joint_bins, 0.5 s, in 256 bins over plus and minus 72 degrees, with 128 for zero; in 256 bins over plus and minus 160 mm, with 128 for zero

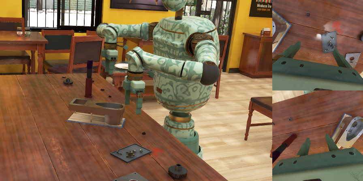R joints 93 37 -82 121 128 -118 123, 407 -122 967, 1 1 -100, 0 100 1, 51. L joints 76 64 -66 108 121 -118 82, 464 338 931, 0 0 -100, 1 100 0, 110. Torso joints 290. Base. Camera 1061 1613 1423, -41 -87 -29, -91 41 8

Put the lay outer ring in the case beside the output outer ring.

123 169 134 143 129 129 101 119 128 128 128 128 128 128 128 255 128 128 128 128
